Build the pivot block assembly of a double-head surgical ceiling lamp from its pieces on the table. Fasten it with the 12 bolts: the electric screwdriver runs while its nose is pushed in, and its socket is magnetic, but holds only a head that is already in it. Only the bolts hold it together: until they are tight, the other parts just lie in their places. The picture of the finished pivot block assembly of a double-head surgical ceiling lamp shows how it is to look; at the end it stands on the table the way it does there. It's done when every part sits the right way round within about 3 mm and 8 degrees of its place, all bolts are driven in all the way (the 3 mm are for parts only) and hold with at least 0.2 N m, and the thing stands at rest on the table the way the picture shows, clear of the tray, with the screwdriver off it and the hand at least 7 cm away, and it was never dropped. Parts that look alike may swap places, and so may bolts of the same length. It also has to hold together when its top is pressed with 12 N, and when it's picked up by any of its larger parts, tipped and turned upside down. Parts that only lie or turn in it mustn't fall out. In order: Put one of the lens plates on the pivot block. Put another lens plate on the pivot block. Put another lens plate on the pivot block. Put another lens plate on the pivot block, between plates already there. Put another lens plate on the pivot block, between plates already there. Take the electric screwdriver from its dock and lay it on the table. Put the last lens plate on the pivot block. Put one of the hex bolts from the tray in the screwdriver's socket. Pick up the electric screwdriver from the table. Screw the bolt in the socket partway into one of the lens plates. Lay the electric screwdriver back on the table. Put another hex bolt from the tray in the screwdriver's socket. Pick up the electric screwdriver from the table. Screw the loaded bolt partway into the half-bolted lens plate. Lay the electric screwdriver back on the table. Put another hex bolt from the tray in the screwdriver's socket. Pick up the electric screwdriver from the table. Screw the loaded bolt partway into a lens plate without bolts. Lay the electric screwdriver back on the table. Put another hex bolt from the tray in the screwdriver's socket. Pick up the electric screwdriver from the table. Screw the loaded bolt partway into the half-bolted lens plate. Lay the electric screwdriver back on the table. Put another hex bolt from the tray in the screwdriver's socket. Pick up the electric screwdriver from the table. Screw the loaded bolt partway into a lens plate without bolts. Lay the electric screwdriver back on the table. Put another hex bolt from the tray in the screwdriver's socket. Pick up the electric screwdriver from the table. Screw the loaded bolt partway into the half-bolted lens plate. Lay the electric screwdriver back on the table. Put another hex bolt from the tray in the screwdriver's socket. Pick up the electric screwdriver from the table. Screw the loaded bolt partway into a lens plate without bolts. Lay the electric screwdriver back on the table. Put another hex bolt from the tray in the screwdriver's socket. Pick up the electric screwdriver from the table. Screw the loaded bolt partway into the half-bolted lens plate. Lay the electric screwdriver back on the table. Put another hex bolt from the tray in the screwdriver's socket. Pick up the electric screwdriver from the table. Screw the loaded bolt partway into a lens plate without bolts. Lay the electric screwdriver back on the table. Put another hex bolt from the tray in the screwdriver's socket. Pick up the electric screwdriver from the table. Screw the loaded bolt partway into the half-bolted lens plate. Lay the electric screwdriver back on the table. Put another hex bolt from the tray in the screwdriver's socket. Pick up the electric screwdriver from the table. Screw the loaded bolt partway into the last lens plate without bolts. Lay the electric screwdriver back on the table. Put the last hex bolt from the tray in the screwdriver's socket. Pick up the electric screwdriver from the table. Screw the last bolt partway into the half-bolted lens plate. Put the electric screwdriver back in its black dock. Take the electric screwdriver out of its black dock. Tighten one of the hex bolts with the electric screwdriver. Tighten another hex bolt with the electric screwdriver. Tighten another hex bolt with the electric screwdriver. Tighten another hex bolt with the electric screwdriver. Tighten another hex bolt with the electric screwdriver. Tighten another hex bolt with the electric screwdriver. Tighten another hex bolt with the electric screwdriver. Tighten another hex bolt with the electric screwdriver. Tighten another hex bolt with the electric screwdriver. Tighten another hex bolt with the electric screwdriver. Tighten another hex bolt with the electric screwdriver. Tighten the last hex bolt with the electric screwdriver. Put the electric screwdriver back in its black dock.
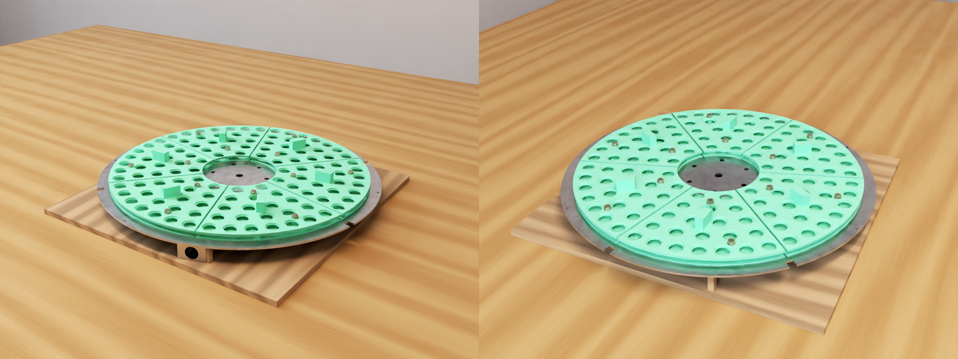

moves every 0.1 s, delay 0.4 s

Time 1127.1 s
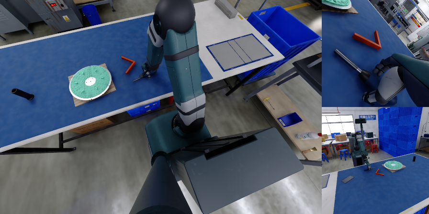C569 R473671386503600501452501588057t515511624i521583625m504583625e508541324

R500478500
R500486500
R500495500
hold
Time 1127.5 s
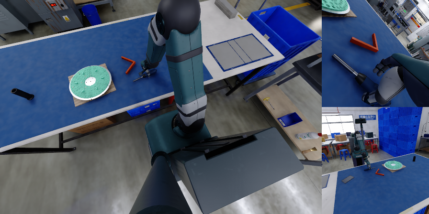C569 R473665386503600501452500588059t515510624i521584625m504584625e509538320

hold
hold
hold
hold
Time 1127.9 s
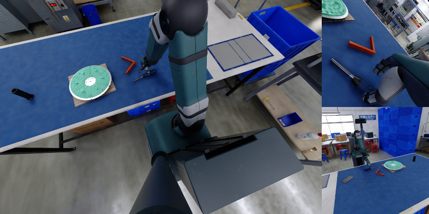C569 R473660386503600501452501588059t515510624i521584625m504584625e512535316

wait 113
Rt500499501i500501501m500499501
Rt500494501i499507501m500487496
Rt500487501i497512501m501468480
Rt500482499i495518498m502462461
Rt500484498m502474457
Ri497509498m501489470
Rm500499488
Rm500499495
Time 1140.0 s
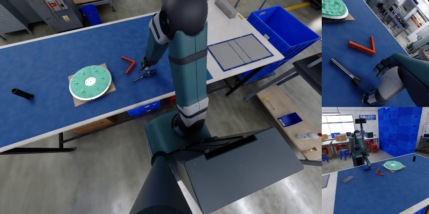C569 R473660386503600501452501588061t515504625i520591626m504570619e511535316

hold
hold
Rm500500499
hold
